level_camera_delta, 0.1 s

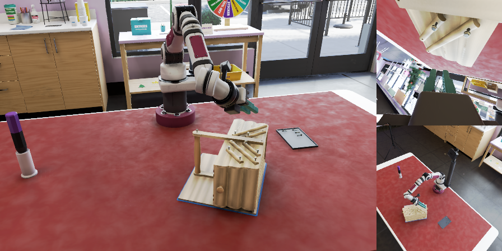R 181 377 851, 58 57 58, -81 32 49, 13. Camera 570, -1 45 90, 100 2 0

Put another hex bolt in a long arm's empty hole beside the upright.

R529516534480472502499
